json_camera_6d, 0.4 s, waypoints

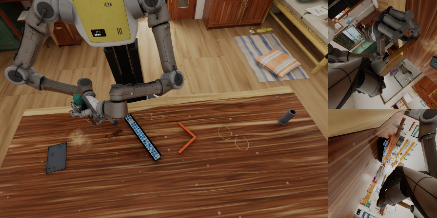R -364 78 886, -14 92 -35, 99 11 -12, 0, tips 19 45 123, 20 57 123, 7 48 71, -11 45 63. L -424 22 755, -88 41 -24, 47 66 -58, 0, tips 22 -63 116, 21 -40 73, 6 -39 73, -10 -36 66. Base. Camera 869, -2 -56 -83
{"right": {"position": [-0.364, 0.078, 0.886], "rotation": [0.072, 0.365, 0.928, 0.987, 0.106, -0.118], "gripper": 0.000, "thumb": [0.019, 0.045, 0.123], "index": [0.020, 0.057, 0.123], "middle": [0.007, 0.048, 0.071], "ring": [-0.011, 0.045, 0.063]}, "left": {"position": [-0.424, 0.022, 0.755], "rotation": [0.081, 0.623, 0.778, 0.469, 0.665, -0.582], "gripper": 0.000, "thumb": [0.022, -0.063, 0.116], "index": [0.021, -0.040, 0.073], "middle": [0.006, -0.039, 0.073], "ring": [-0.010, -0.036, 0.066]}, "base": [0.000, 0.000, 0.000]}

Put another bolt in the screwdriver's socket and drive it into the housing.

{"right": {"position": [-0.366, 0.077, 0.886], "rotation": [0.071, 0.364, 0.929, 0.988, 0.101, -0.115], "gripper": 0.000, "thumb": [0.020, 0.048, 0.121], "index": [0.021, 0.054, 0.121], "middle": [0.007, 0.048, 0.071], "ring": [-0.011, 0.045, 0.064]}, "left": {"position": [-0.424, 0.022, 0.755], "rotation": [0.086, 0.621, 0.779, 0.468, 0.665, -0.582], "gripper": 0.000, "thumb": [0.024, -0.070, 0.112], "index": [0.022, -0.047, 0.060], "middle": [0.007, -0.050, 0.064], "ring": [-0.011, -0.045, 0.059]}, "base": [0.000, 0.000, 0.000]}
